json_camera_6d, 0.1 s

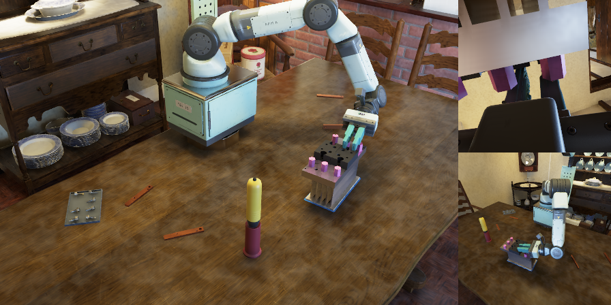R 349 -26 1327, -46 66 -60, 88 25 -40, 17. Camera 877, 0 -84 -55
{"arm": {"position": [0.349, -0.026, 1.327], "rotation": [0.116, 0.711, 0.694, 0.881, 0.249, -0.402], "gripper": 0.017}}

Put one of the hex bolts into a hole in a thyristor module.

{"arm": {"position": [0.349, -0.031, 1.325], "rotation": [0.115, 0.710, 0.694, 0.881, 0.250, -0.402], "gripper": 0.017}}
